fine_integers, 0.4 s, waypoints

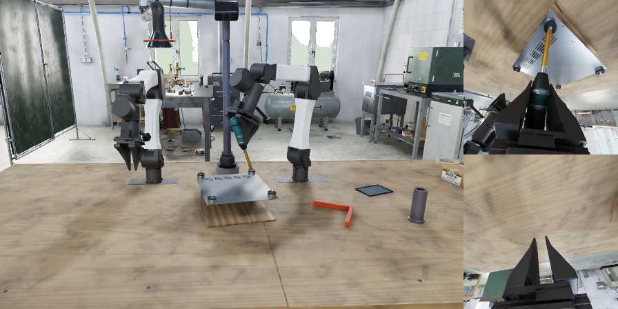R 306 -323 139, 37 -3 -93, 9 100 0, 18. L 243 48 210, 30 -40 -87, 81 59 0, 33. Camera 1451 -45 502, -96 4 -27, 4 100 0
30605,-32251,13899,1221,27623,-209,1779,24346,4789,20999,12037,23720,-3133,3285

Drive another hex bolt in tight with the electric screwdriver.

30630,-32238,13909,1204,27616,-207,1780,24467,4588,22077,12023,23662,-3147,2285
